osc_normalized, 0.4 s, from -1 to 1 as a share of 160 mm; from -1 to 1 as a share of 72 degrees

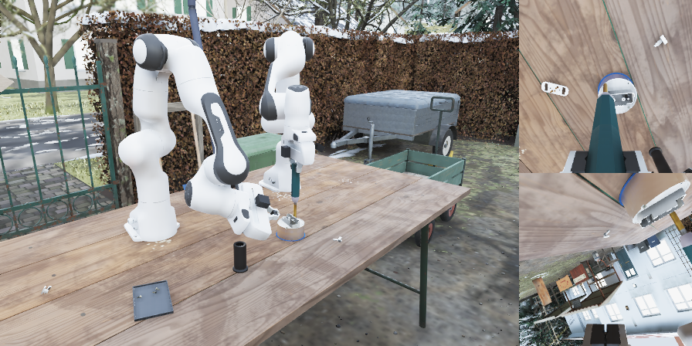R 493 -184 918, 36 85 -38, -74 51 44, 2. L 400 25 1006, 0 0 -100, 92 -39 0, 28. Camera 1232 -954 1387, -69 66 -30, 69 72 0

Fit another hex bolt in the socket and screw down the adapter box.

[-0.223, 0.242, -0.044, -0.033, -0.314, 0.104, 1.00, 0.000, 0.000, 0.000, 0.000, 0.000, 0.000, 0.99]
